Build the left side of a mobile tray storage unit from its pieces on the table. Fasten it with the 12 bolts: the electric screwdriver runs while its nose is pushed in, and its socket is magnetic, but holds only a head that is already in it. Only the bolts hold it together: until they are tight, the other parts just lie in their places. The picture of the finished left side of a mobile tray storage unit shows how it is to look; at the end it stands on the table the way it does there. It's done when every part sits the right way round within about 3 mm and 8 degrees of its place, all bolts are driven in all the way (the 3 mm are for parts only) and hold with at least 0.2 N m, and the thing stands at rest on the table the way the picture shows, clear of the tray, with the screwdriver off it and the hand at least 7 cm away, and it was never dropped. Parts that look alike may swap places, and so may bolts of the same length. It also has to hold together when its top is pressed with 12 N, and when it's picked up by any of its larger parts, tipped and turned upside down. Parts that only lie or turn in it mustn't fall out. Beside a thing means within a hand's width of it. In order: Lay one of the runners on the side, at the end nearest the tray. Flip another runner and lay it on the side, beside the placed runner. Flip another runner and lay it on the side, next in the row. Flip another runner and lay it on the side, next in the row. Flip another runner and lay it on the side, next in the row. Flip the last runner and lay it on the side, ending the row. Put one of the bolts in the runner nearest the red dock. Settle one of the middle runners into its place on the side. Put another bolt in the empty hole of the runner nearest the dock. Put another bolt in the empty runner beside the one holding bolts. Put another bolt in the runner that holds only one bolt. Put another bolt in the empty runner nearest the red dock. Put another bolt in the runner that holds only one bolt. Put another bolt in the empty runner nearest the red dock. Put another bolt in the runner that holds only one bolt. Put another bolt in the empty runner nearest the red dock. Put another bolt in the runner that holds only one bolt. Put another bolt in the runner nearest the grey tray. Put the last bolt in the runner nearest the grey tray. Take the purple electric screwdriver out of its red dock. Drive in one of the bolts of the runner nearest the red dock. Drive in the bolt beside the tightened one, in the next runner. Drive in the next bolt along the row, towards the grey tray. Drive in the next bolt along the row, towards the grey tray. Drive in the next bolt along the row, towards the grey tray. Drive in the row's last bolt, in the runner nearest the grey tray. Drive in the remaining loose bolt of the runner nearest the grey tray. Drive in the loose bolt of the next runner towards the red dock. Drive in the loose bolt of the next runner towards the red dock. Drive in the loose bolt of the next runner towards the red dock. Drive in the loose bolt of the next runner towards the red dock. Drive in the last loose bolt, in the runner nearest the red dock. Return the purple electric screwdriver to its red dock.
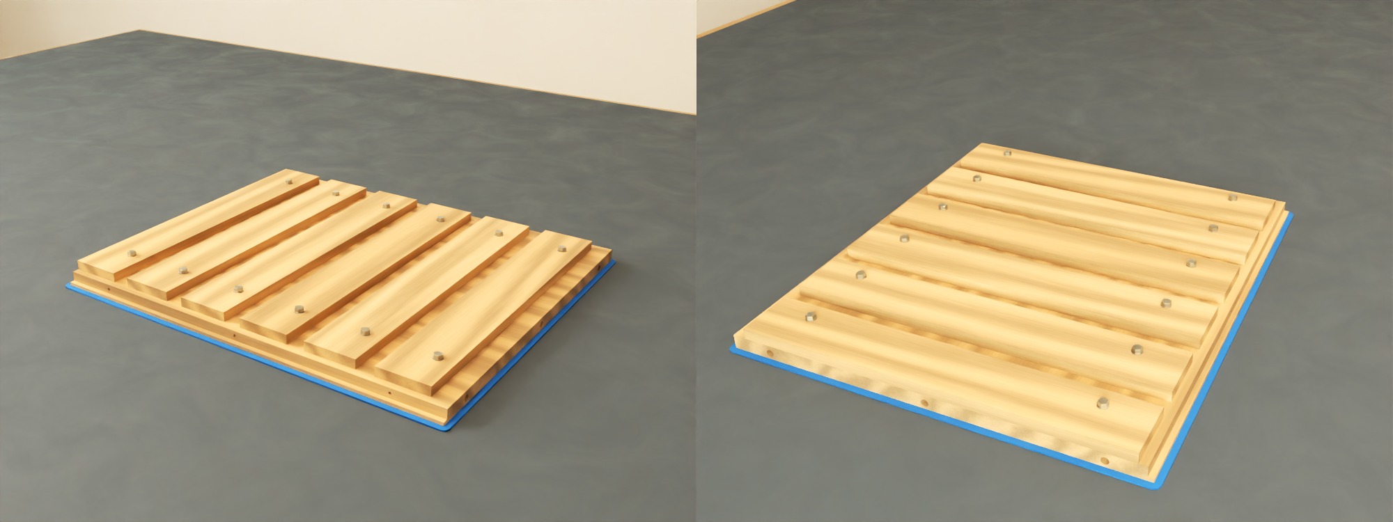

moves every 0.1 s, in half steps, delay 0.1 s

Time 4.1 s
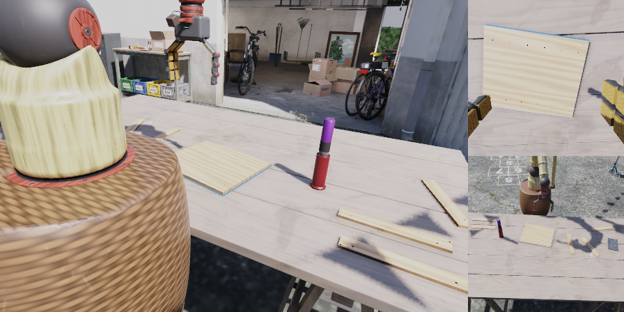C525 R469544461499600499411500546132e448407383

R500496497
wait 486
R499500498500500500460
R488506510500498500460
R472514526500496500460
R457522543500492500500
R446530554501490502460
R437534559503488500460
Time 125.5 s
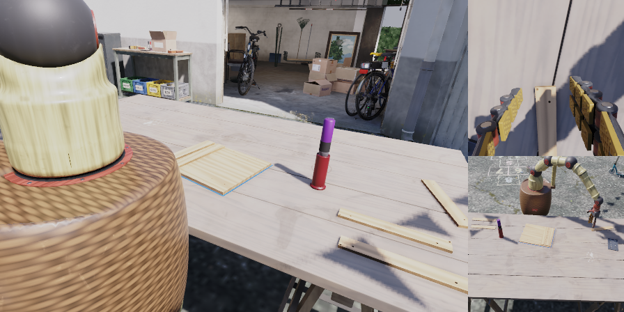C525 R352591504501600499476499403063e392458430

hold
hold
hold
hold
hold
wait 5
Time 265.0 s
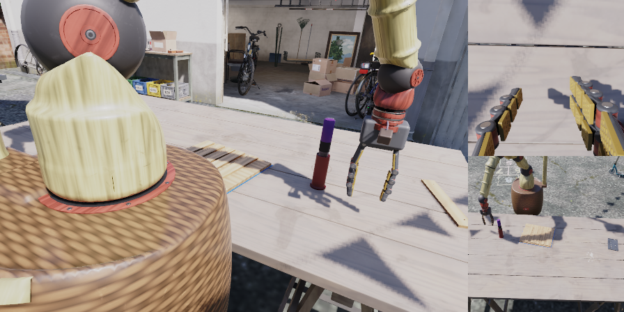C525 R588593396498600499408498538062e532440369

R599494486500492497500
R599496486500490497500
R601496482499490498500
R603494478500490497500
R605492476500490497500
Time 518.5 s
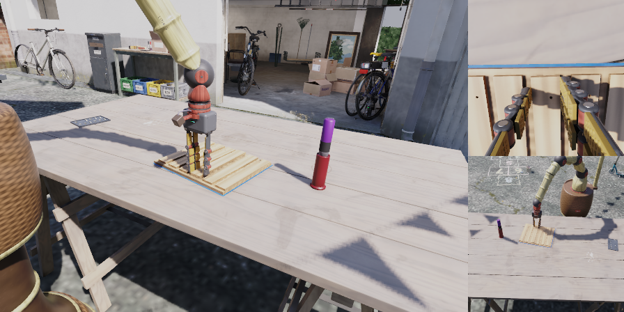C525 R476604441499600499420500560037e413452423

hold
hold
hold
hold
hold
R497496500
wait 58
R497498500
R497502500
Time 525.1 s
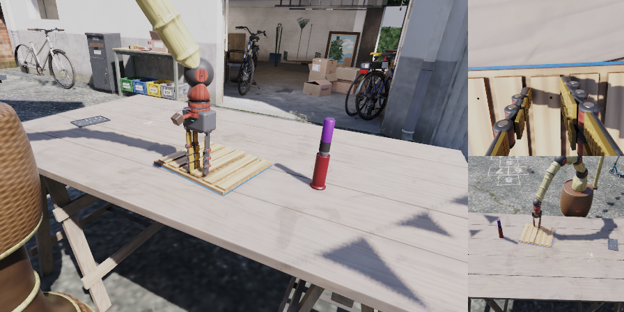C525 R475603441499600499421499561037e413452423

R497504500
R498504501
R498502501
R497500500
R497502500
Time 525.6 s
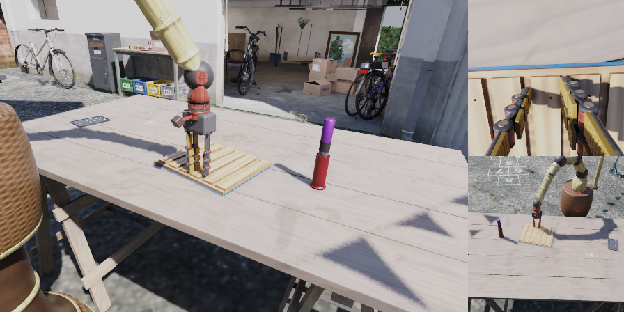C525 R475605441499600499421499561037e413453423

R497504500
R497496500
hold
hold
hold
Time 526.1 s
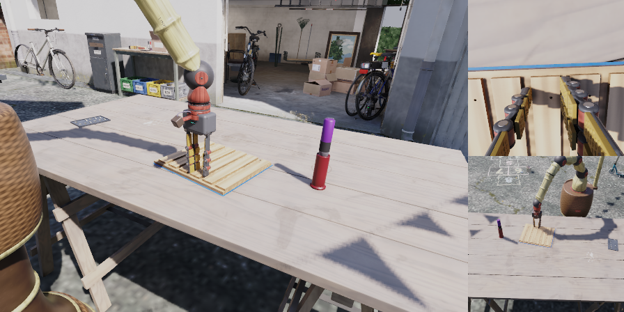C525 R475605441499600499421500561037e413453423

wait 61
R499496498500500500514
R499496498500500500503
hold
hold
R497494500
R494488499
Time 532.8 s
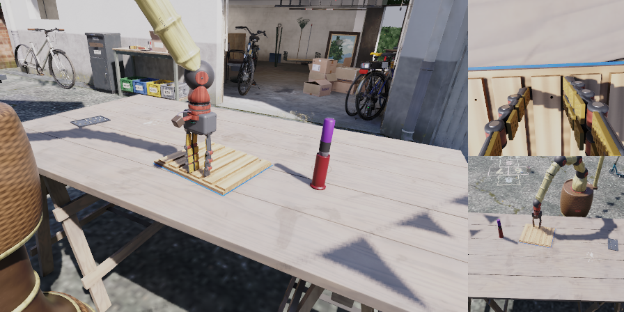C525 R475605441498600499421499561049e413453423

R494480499
R494474499
R499470498
R500472500
R500476500
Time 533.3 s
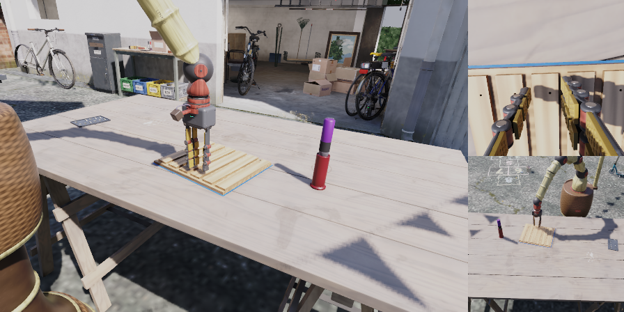C525 R475600441499600499421500561040e411450423

R497484500
hold
hold
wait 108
R497496500
R488494507
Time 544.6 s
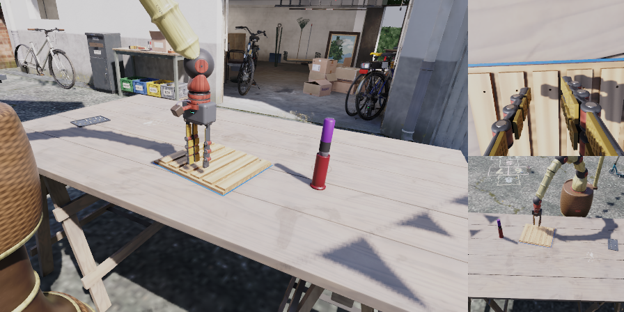C525 R475598441498600499421499561040e410448422

R475488520502502499471
R455484540502504499500
R439482555500508500500
R425486564500514500500
R421490567500522500500
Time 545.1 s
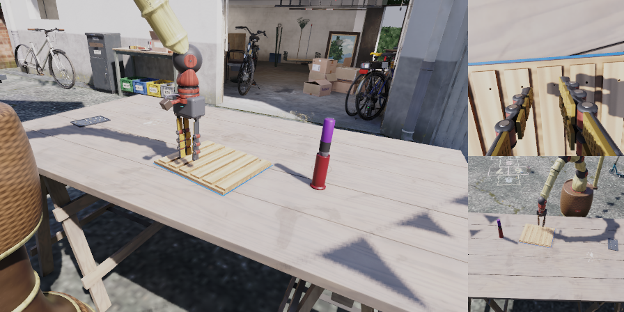C525 R465595451499600499424500564030e405444426

R418494567500526500500
R416494568501526502500
R417494566503526500500
R419494561503526500500
R420496563501528502500
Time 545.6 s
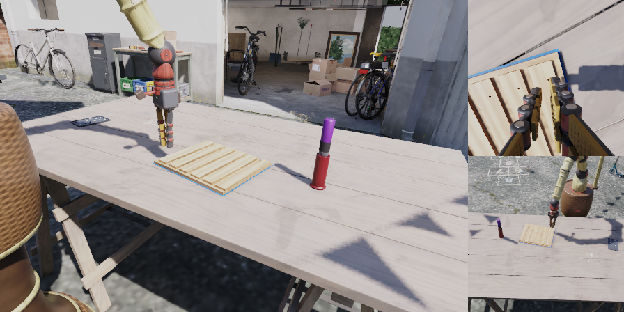C525 R444594469500600499441500581011e394439437

R422498566501528502500
R421500567501526502500
R418496567502526499500
R416494568502528499500
R415496570503528500500
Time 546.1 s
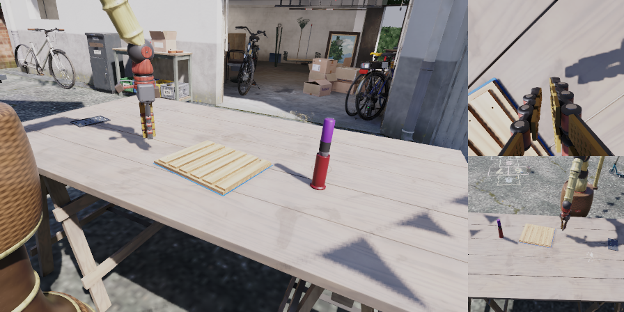C525 R425594485500600499460501592011e382437448

R416498571501526502500
R416498571501526502500
R420498570503528500500
R422498566503528500500
R422498566501526502500
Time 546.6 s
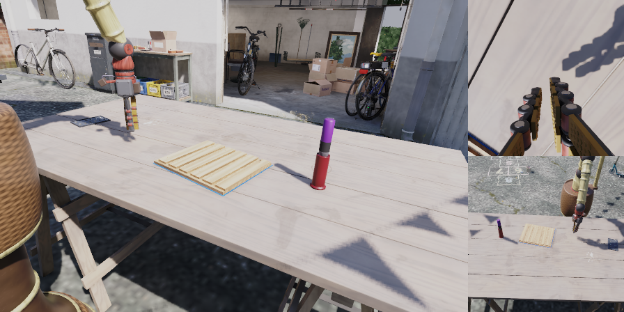C525 R403595504501600500485501599011e370437458

R421498567501526502500
R421498567503528500500
R422496566503528500500
R422496566501528502500
R424498568501526502500
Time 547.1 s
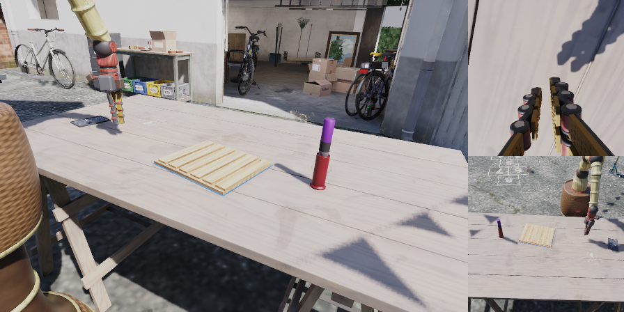C525 R380595524502600500512500599011e357439468

R422500566501526502500
R421498565503528500500
R421496565503528500500
R422496569501526502500
R422498569500526500500
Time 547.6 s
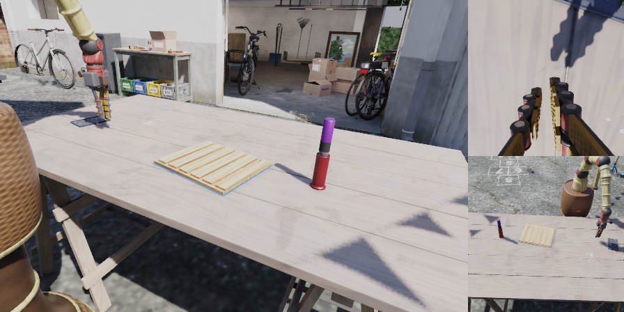C525 R359595542502600499537500593011e345443477

R421500567500528500500
R420504563501524502500
R421510562503520500500
R431522554503514500500
R441532545
